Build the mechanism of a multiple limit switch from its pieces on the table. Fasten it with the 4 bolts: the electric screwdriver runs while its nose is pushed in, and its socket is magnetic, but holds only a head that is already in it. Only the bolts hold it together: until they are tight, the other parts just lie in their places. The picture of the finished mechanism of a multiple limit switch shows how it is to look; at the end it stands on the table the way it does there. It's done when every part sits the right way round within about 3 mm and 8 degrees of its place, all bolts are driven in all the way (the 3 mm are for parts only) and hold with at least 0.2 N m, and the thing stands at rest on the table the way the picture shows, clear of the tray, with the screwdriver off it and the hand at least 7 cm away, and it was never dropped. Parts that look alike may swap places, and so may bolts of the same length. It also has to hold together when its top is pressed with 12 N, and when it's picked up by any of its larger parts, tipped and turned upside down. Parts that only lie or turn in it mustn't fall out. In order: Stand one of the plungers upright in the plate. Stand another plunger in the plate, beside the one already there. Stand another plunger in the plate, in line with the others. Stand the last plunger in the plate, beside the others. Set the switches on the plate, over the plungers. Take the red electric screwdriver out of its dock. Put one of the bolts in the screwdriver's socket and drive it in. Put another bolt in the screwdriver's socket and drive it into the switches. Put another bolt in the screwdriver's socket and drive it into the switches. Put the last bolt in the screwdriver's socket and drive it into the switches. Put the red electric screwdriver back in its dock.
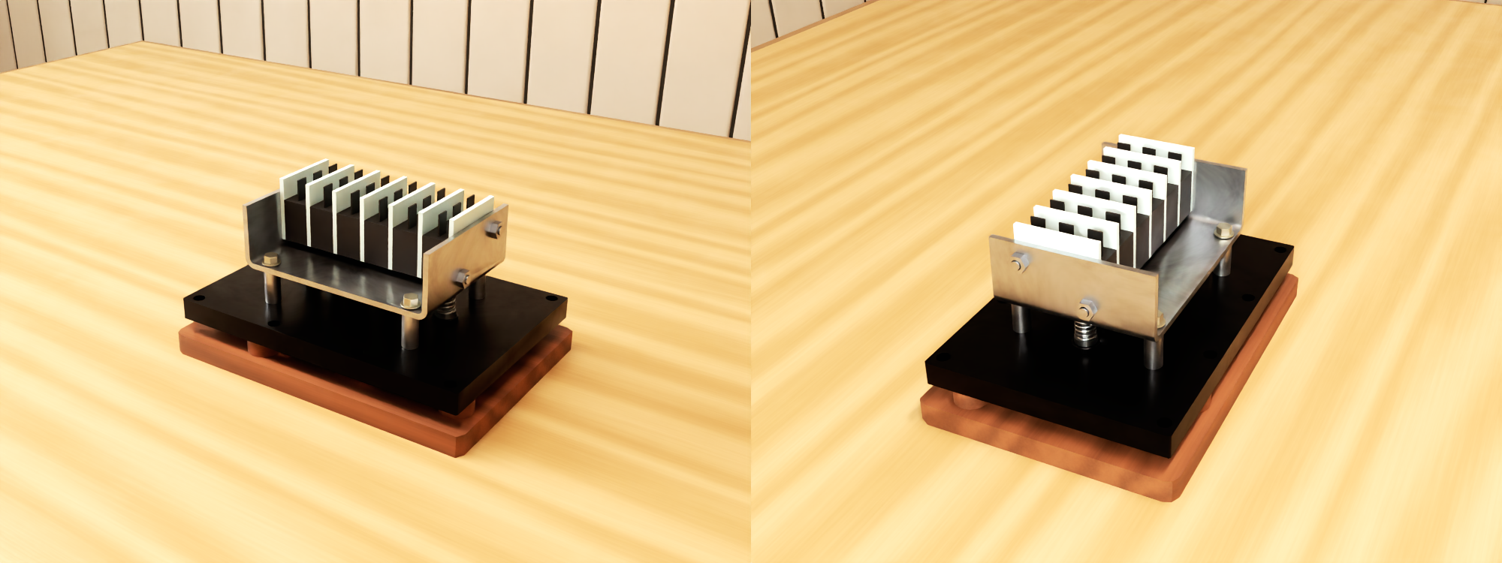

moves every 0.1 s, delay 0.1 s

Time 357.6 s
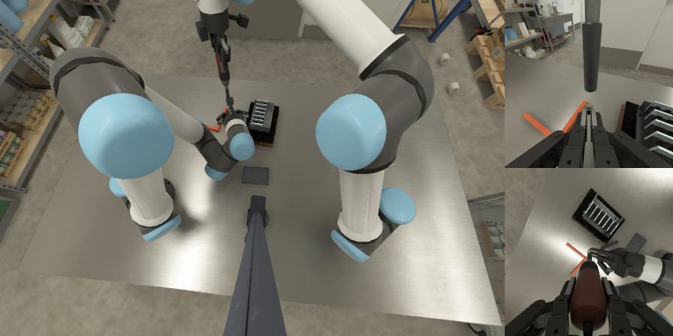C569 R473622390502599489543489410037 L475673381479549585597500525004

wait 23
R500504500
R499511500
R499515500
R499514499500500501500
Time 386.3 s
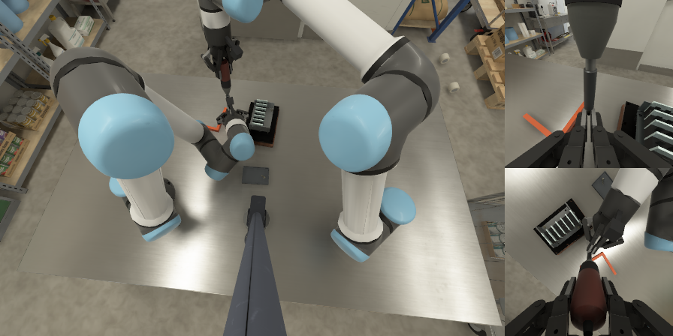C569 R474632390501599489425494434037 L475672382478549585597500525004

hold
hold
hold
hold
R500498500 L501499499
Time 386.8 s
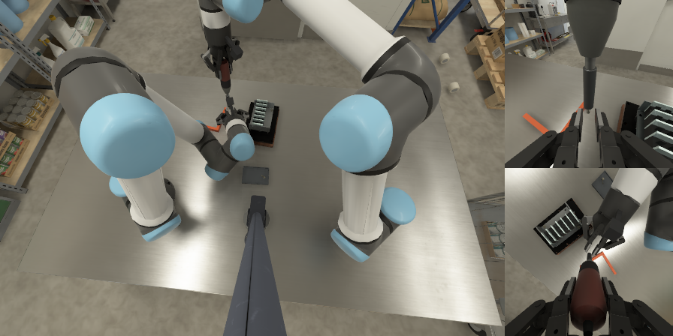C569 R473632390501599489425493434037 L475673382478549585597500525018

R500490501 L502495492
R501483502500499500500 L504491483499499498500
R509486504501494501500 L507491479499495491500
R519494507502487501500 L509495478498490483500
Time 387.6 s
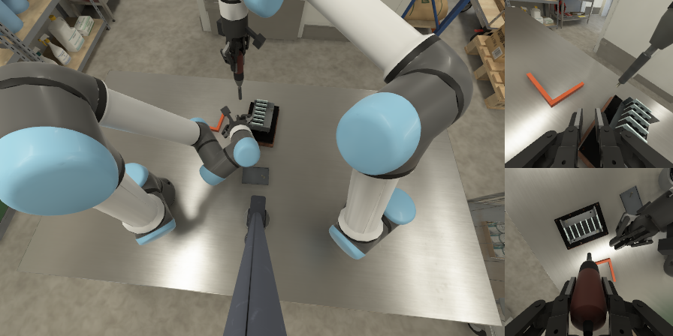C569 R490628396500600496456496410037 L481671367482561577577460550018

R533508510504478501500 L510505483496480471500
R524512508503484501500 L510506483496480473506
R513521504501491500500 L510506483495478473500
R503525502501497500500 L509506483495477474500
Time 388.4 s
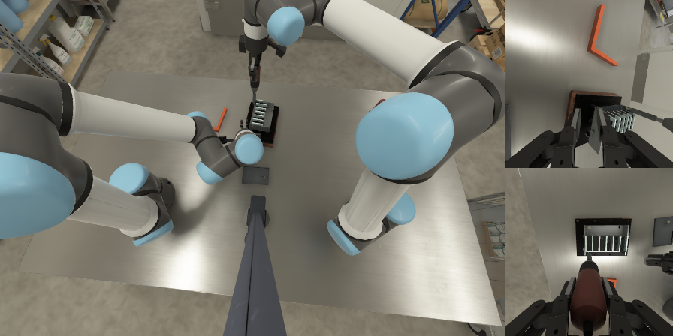C569 R500643399498600500481500402037 L490676352491581558485441579024

L509504483493473480500
R500499500 L510504483493472481500
L510505483492471482500
L510505483492471483500
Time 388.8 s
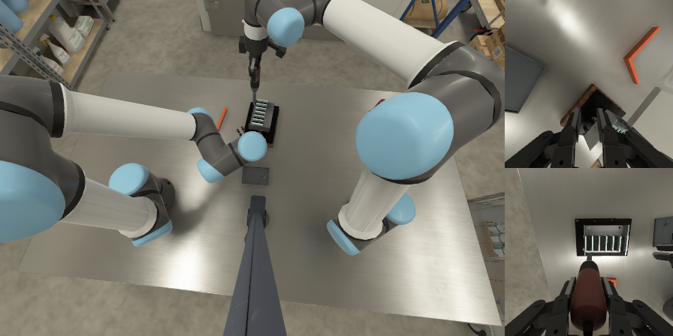C569 R500642399498600500480500402037 L494678345493588547439459568024

L511504483492469484500
L510504484492469486500
L510504484491469487500
L510504484491469488500
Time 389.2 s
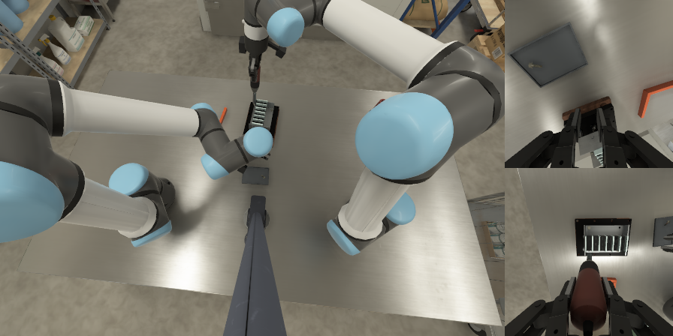C569 R500643399498600500480500402037 L498680338494594533407482534024

L510504485492468489500
L510505484492468491500
L509506484492467492500
L509506484491466493500
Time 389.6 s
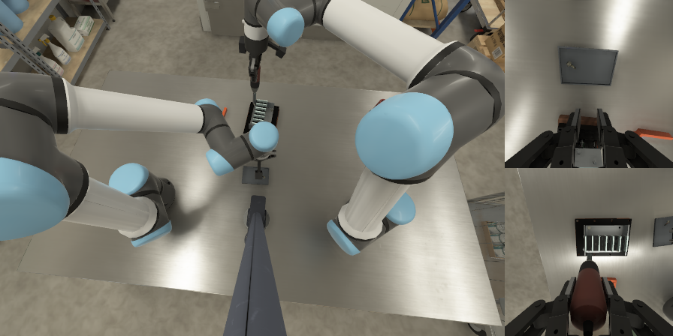C569 R500643399498600500480500402037 L503682331495598520401497487024

L509505484491466494500
L510505485491468495500
L508509486492471495500
L506515488493476496500
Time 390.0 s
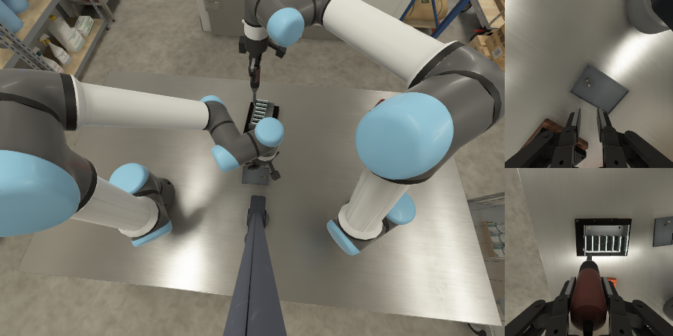C569 R500642399498600500480500402037 L507685324497600505418500442024

L504521492495484497500
L503524495497491498500
L501521498
L500516500
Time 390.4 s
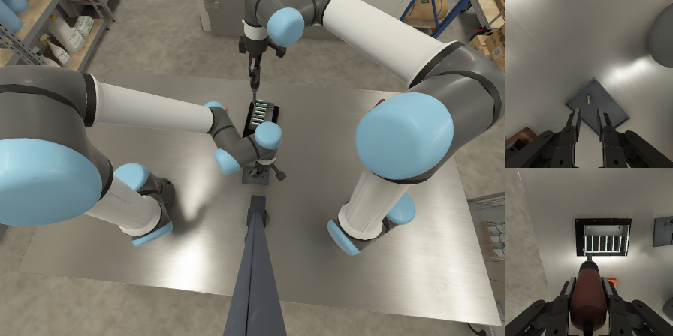C569 R500642399498600500480500402037 L508695321499600500429499430024

L500509500500500500500
L500503500
hold
hold
hold
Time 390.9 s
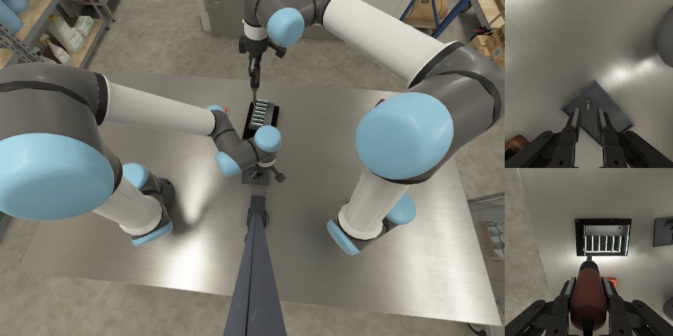C569 R500643399498600500480500402037 L508697321499600500429499429024

hold
hold
hold
hold
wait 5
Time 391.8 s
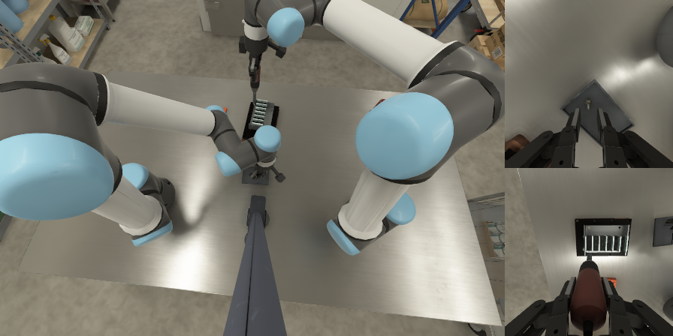C569 R500643399498600500480500402037 L508697321499600500429499430024

hold
hold
hold
hold
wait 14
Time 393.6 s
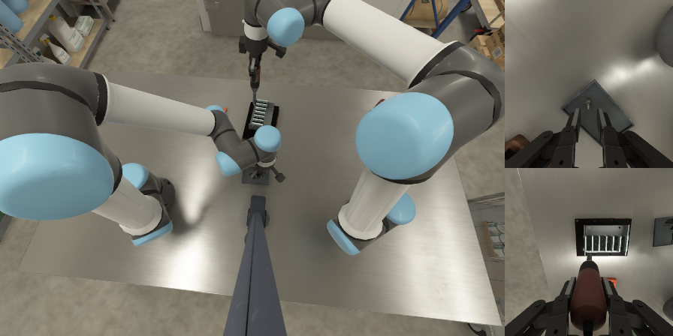C569 R500643399498600500480500402037 L508697321499600500429499430024

hold
hold
hold
hold
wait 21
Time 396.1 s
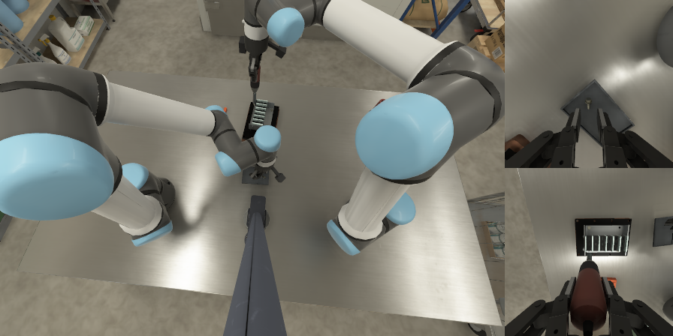C569 R500643399498600500480500402037 L508697321499600500429499430024

hold
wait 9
L500501500500499500486
L500502501500498500500
L499503501500497500500
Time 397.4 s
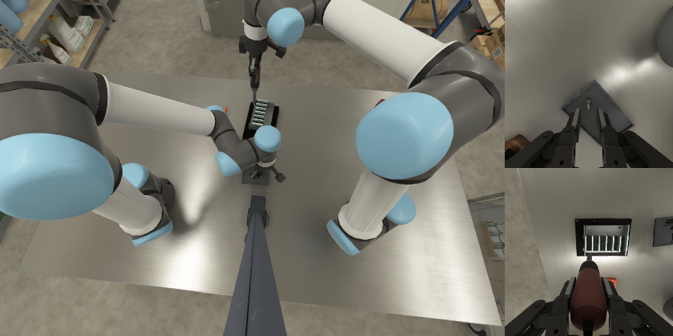C569 R500643399498600500480500402037 L508697321499600500430499429009

L499504500500497500500
L500505500500498500500
L500505500
L500506500500499500500
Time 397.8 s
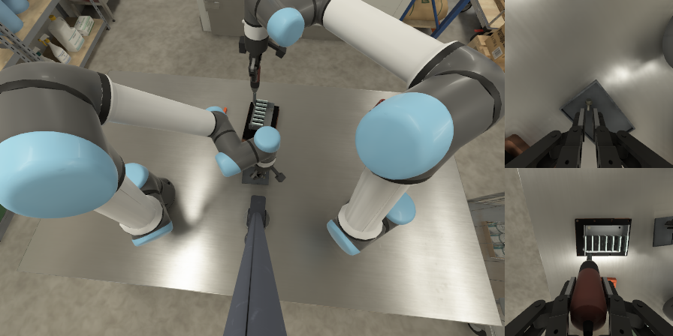C569 R500643399498600500480500402037 L508699322499600500432499426010

L500506500
L500506500
L500505500
L499503500
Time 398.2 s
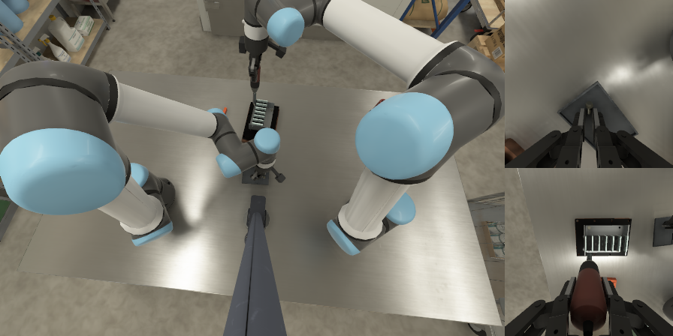C569 R500643399498600500480500402037 L508701322498600500433499426010

L499501500500500500490
L500500500
hold
hold
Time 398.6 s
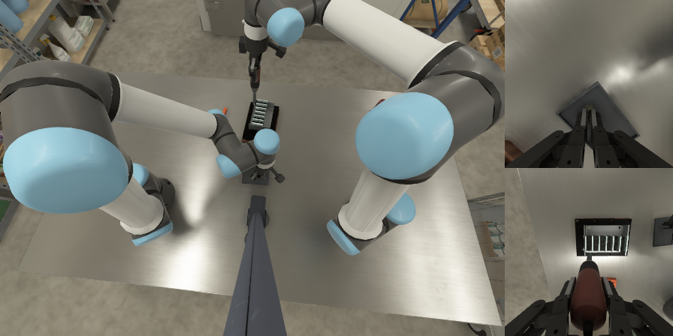C569 R500643399498600500480500402037 L508702322499600500433499426004

hold
hold
hold
hold
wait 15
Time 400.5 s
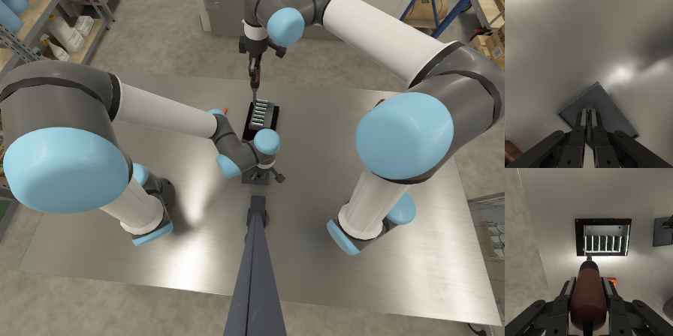C569 R500643399498600500480500402037 L508702322499600500433499426004

hold
hold
hold
hold
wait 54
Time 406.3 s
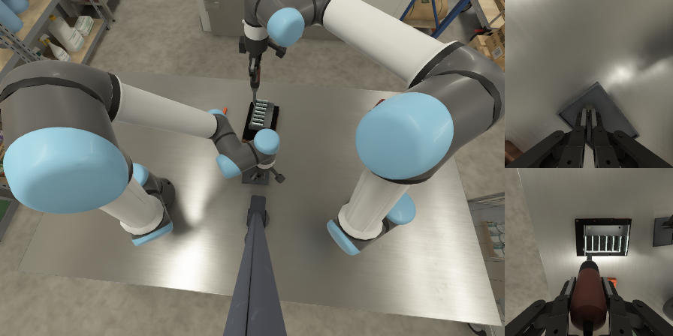C569 R500643399498600500480500402037 L508702322499600500433499426004

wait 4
R501501500
R502503500
R502504500
R502504500
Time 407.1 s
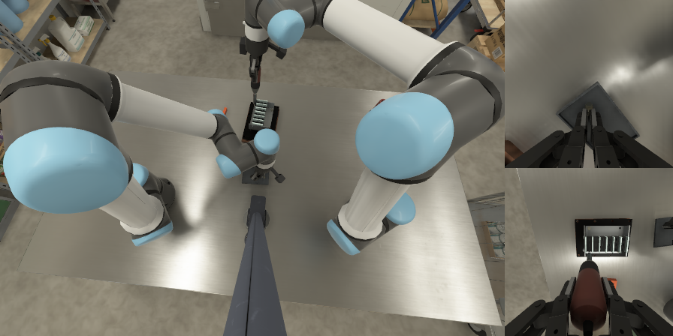C569 R501644399498600500480500402037 L508702322499600500433499426004

R502504500
R502504500
R501504500
R500504500
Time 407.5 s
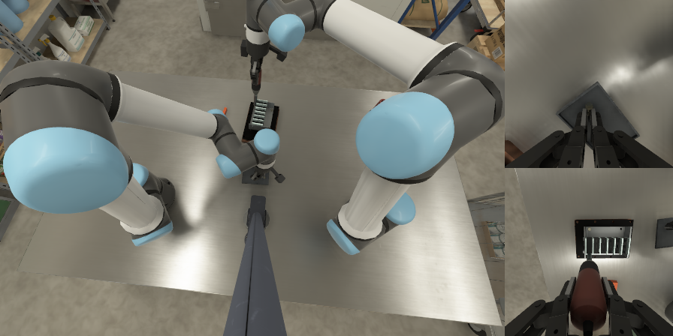C569 R502646399498600500480500402037 L508702322499600500433499426004

R500504500
R500504500
R500504500
R500504500
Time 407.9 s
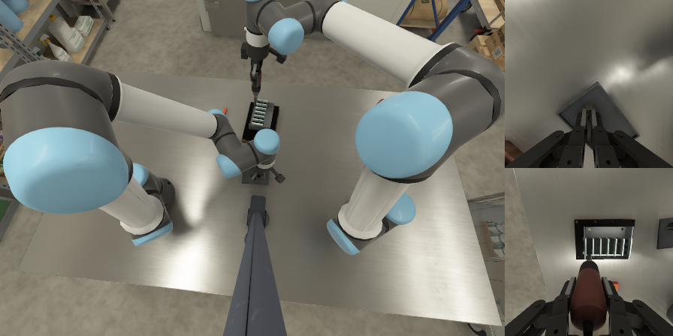C569 R502649399498600500480500402037 L508702322499600500433499426004

R500504500
R500503500
R500499500
hold
hold
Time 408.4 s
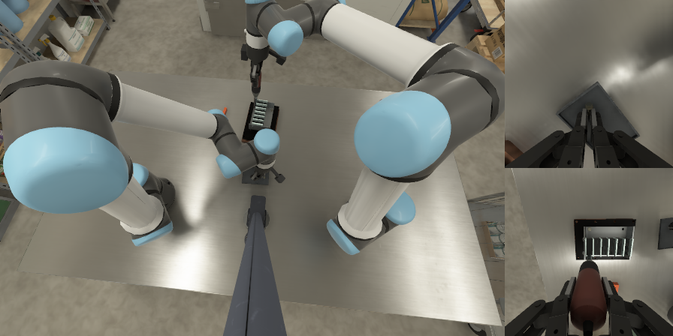C569 R502649399498600500480500402037 L508702322499600500433499426004

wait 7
R500501500
R500503500
R500505500
R500505500
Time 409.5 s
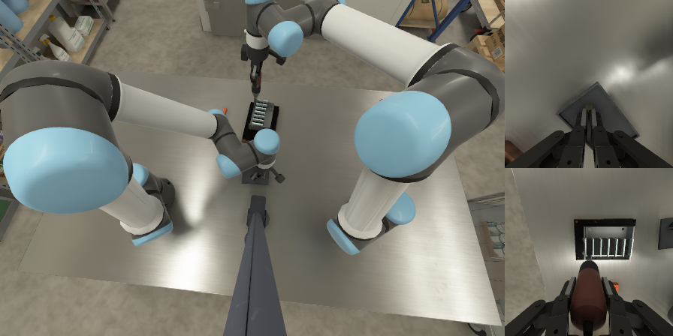C569 R502650399498600500480500402037 L508702322499600500433499426004

R500504500
R500504500
R500505500
hold
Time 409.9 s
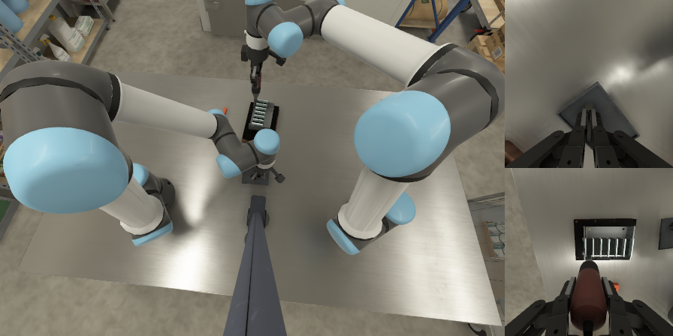C569 R501651399498600500480500402037 L508702322499600500433499426004

hold
R500505500
hold
R500505500
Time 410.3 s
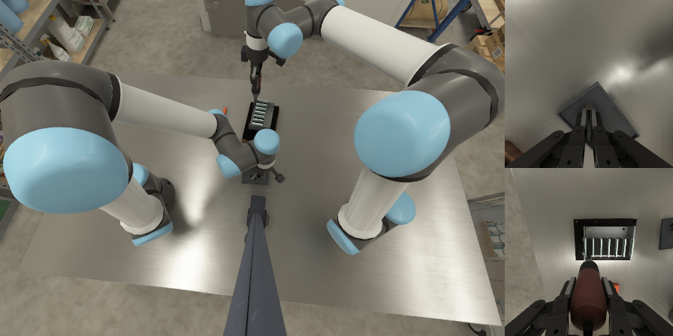C569 R501651399498600500481500402037 L508702322499600500433499426004

hold
R500505500
R500506500
hold
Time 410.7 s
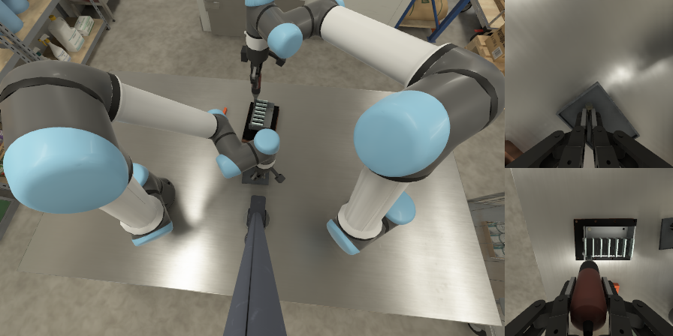C569 R501651399498600500481500402037 L508702322499600500433499426004

hold
hold
hold
hold
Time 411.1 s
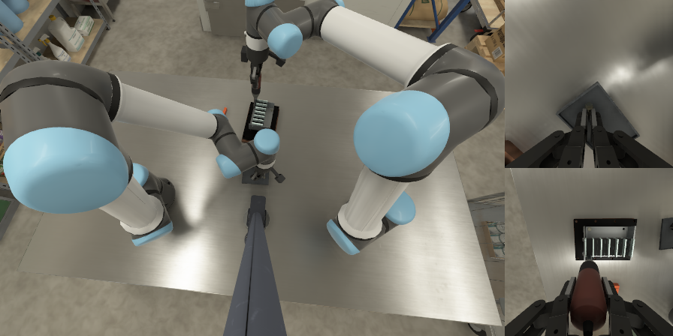C569 R501651399498600500481500402037 L508702322499600500433499426004

hold
R500505500
hold
R500506500
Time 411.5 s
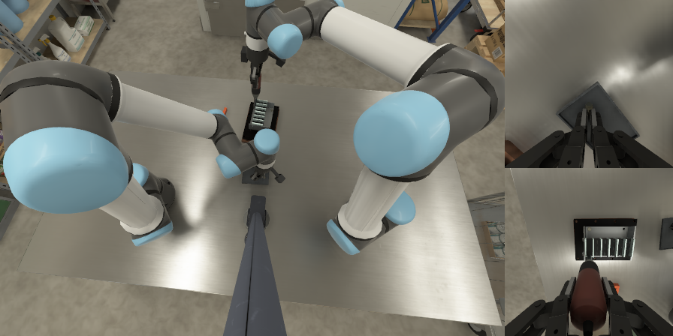C569 R501651399498600500481500402037 L508702322499600500433499426004

hold
hold
hold
hold
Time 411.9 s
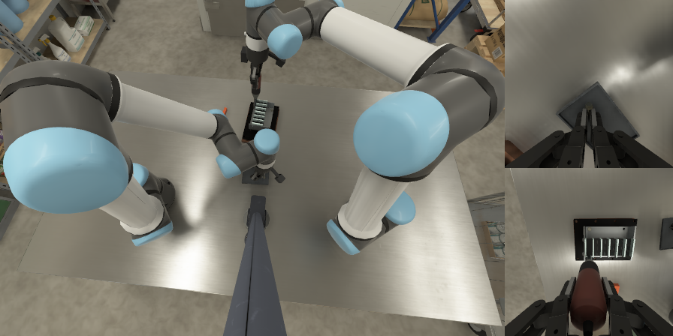C569 R501651399498600500481500402037 L508702322499600500433499426004

hold
hold
hold
R500505500
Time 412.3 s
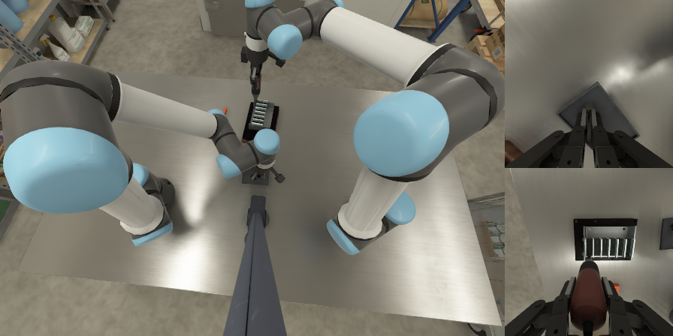C569 R501652399498600500481500402037 L508702322499600500433499426004

hold
R500506500
hold
hold
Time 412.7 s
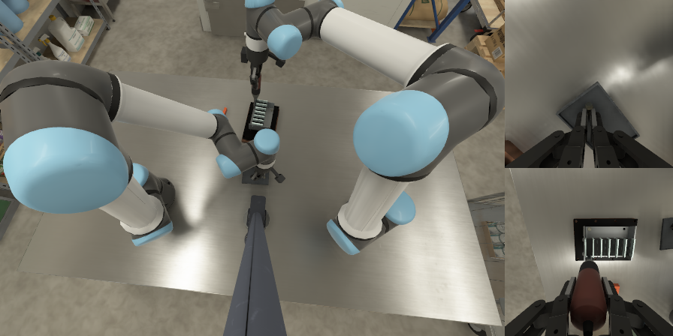C569 R501652399498600500481500402037 L508702322499600500433499426004

R501505500
hold
hold
hold
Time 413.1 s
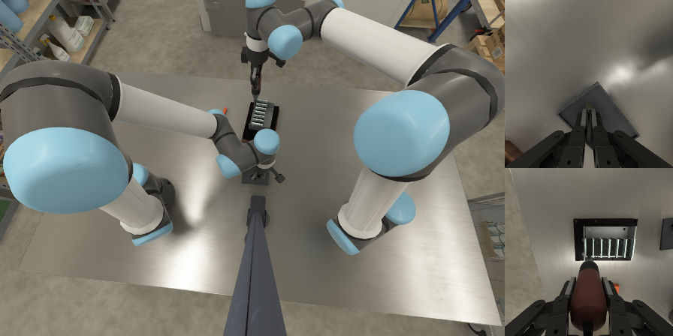C569 R502652399498600500481500402037 L508702322499600500433499426004

R500505500
hold
hold
hold
hold
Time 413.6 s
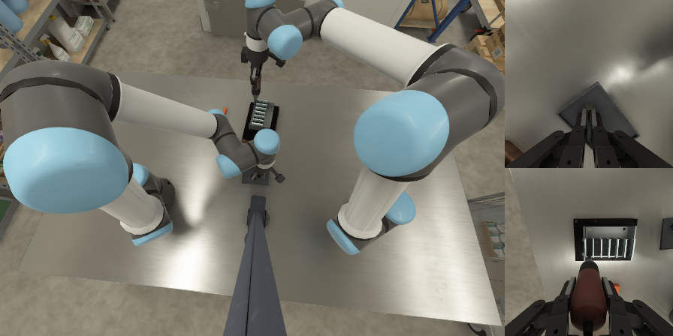C569 R501652399498600500481500402037 L508702322499600500433499426004

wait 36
L500499500
L500491500
L500481502
R500502500 L497472507499499498500
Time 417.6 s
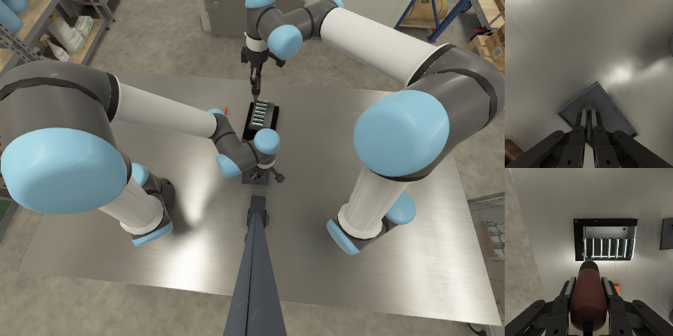C569 R501652399498600500480500402037 L508699322499600500433499426004

R500499501 L493467512497498496500
R500497501 L488471520495496492500
R500495500 L482480528493494488500
R500486500 L477489534491493485500
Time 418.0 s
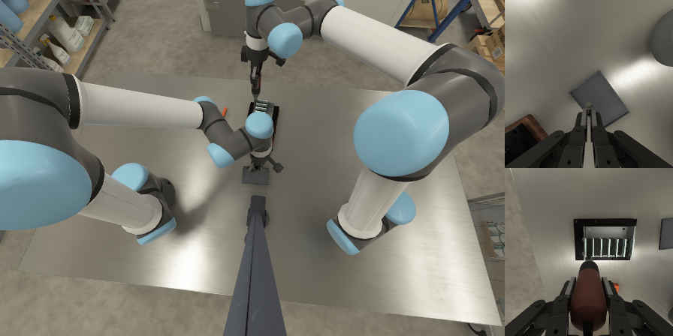C569 R501651399498600500480499402037 L504687329508600495436501423004

R499473500 L474493538491493484500
R498463499500499500500 L472494541491492483500
R497461497501496501500 L471494542491491482500
R492467491502488504500 L472494541491492483500
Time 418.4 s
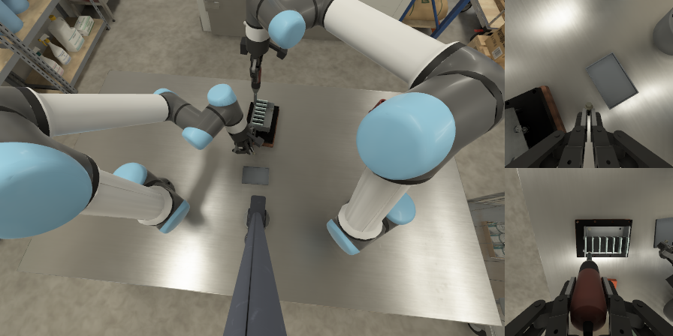C569 R501639399498600500482500402037 L492683345535592484446505416004

R486476483504481506500 L472493543490492483500
R482484478505477507500 L473494542490492483500
R481484477505476508500 L473494544490492483500
R482485478504476508500 L473494542490492483500
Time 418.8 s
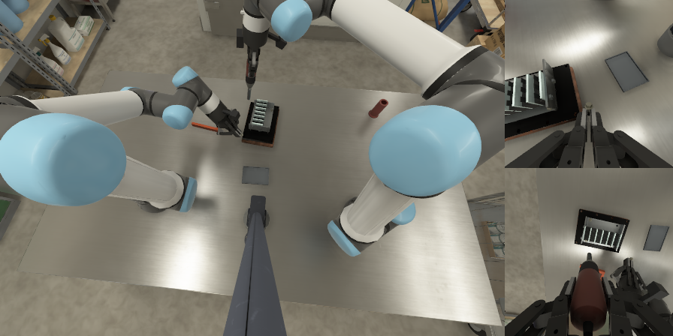C569 R495630391488599505511506401037 L480680364560577478459506409004

R483486479504477507500 L474494539491492483500
R485490483504482506500 L475494539491492483500
R488496488503487505500 L478495537491493484500
R491503493501492503500 L490496525493495488500
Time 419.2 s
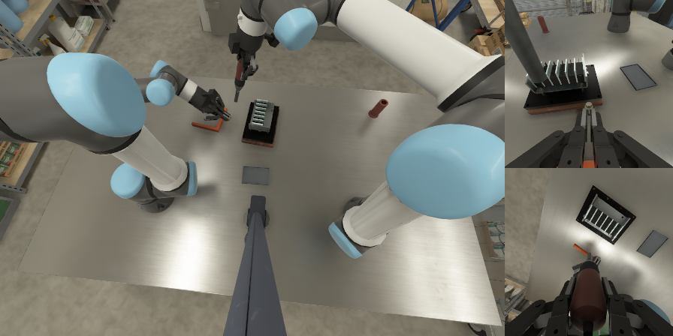C569 R488625383477597505538514409037 L469677381580555477472502404004

R494507497 L502497512495497493500
R497507499 L510498503498499497500
L512499498
L508500498500500499500
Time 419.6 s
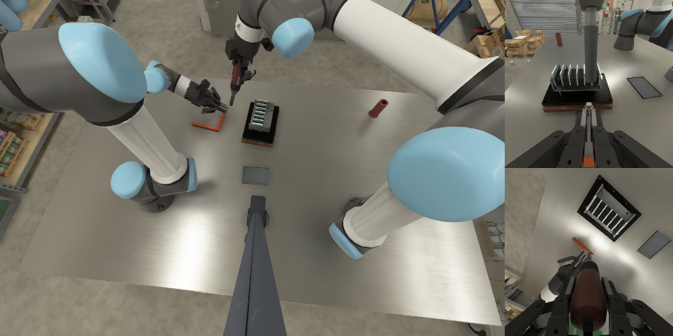C569 R486628382475597505543515411037 L470676386586546477475499403004

L503500499
hold
hold
hold
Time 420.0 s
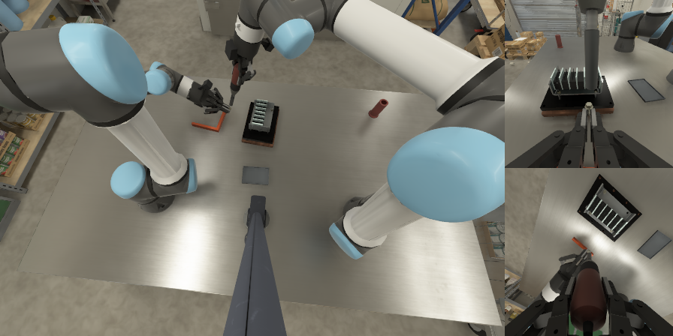C569 R486628382475597505543515411037 L471676385586545477475499403004

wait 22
R500499501
R499504502
R498510503
R498513502
R497511502
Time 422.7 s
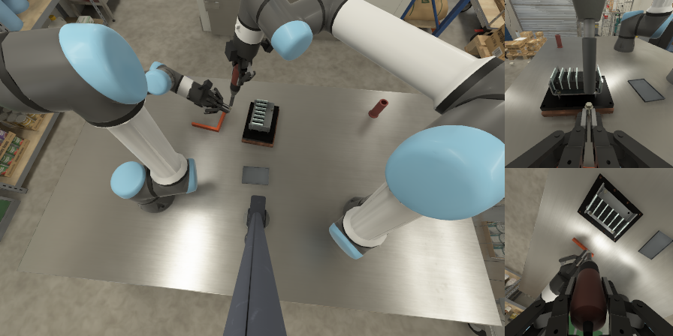C569 R485631383475597505543515411037 L471676385586545477475499403004

R498508501
R499506500 L500499500
R499502500499504501500
R500500500498510501500
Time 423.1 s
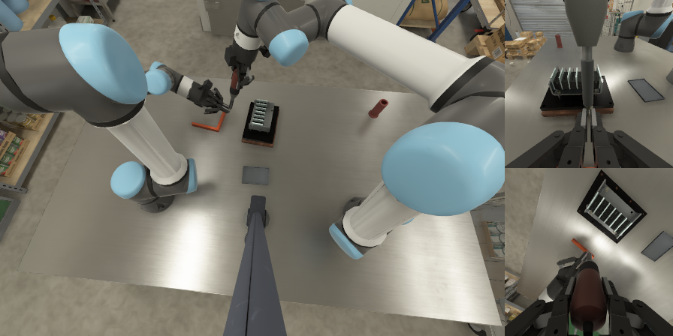C569 R484634383475597505542515411037 L471676385586546477475499403004

R500501500496515501500
R500501500495520501500
R500501500495522502500
R500501500495522502500
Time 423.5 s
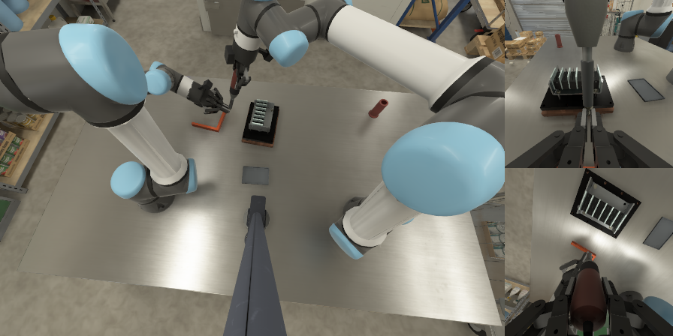C569 R484634383475597505518510402037 L471676385586546477475499403004

R500501501494522502500
R500501501494523502500
R500501500494523502500
R499501500494523502500
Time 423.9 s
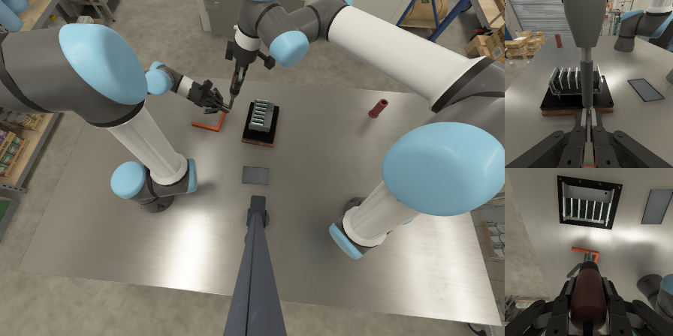C569 R485634383474597505484501401037 L471676385586546477475499403004

R499501500494523502500
R500501500495523502500
R500501500495522502500
R500501500495521502500
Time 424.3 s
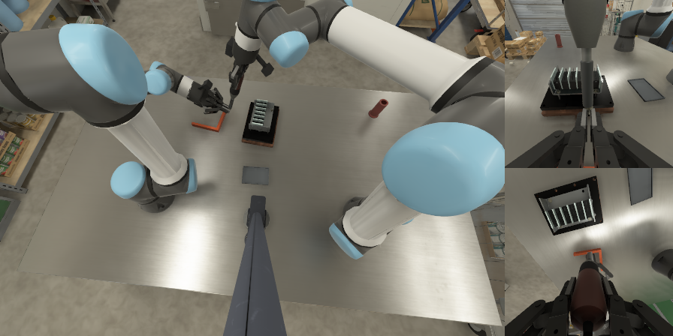C569 R485635383474597506447491415037 L471676386586546477475499403004

R499501500495520502500
R499501500496517502500
R499501501497511501500
hold
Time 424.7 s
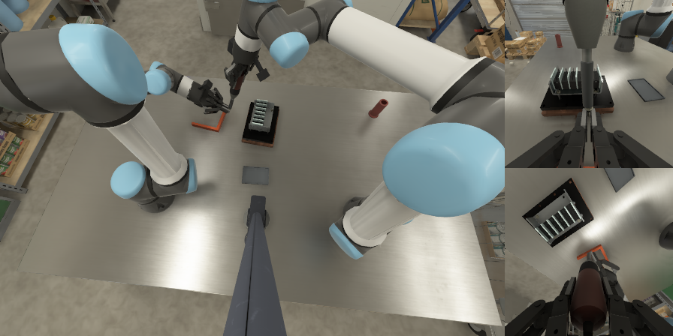C569 R485635383475597506429485431037 L471676385586546477475499403004

R500501500
hold
hold
hold
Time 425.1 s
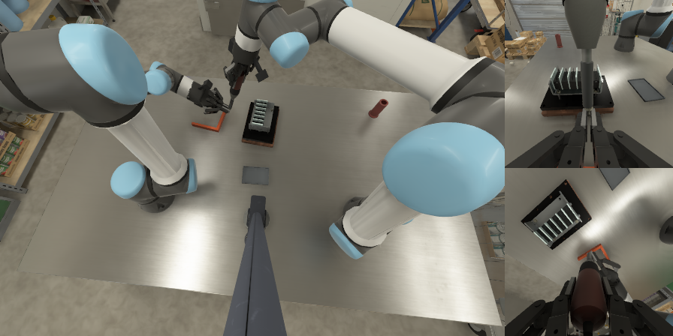C569 R485635383474597505428485432037 L471676385586546478475499403004

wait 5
R499500500
R499497499501499500500
R499494498502496500500
R500493499503489500500
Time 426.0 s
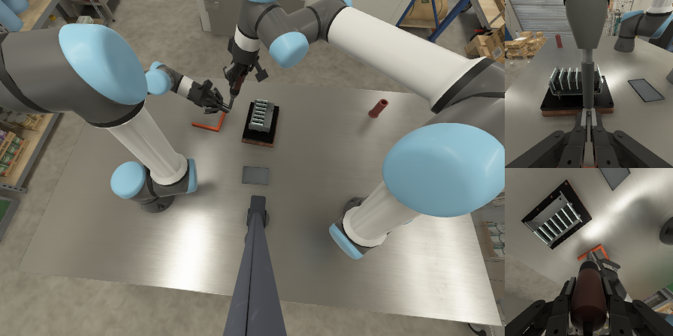C569 R484634383475597506430486430037 L471676386586545478475499403004

R500494500504483500500
R501495500505479499500
R501494500506477498500
R501494500506476498500
